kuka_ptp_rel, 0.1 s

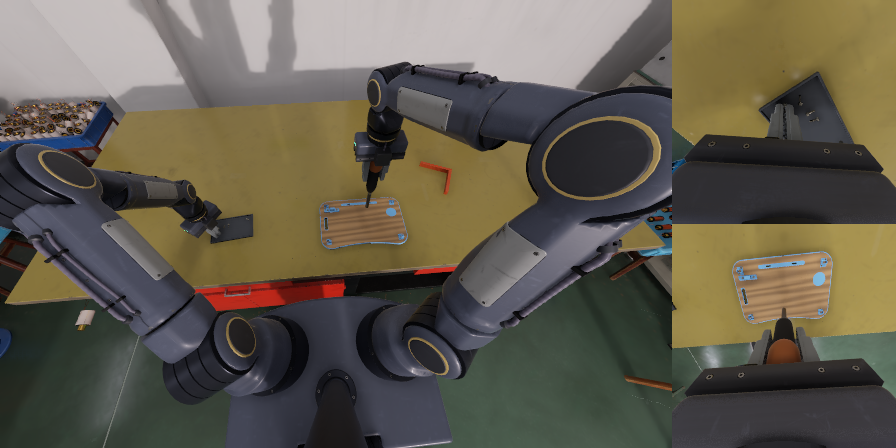R joints -35 21 -19 93 -13 73 21, 441 -140 277, 0 0 -100, 0 -100 0, 34. L joints 22 40 -4 96 -25 38 -128, 455 387 16, 0 0 -100, 84 -54 0, 2. Torso joints 481. Base. Camera 40 -5 719, 51 -5 -86, -9 -100 0

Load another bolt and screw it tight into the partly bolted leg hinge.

R: GRIP(24.1)
L: PTP_REL {A1 -0.65, A2 -0.91, A3 -0.15, A4 0.22, A5 0.41, A6 0.83, A7 1.23}
L: GRIP(5.3)
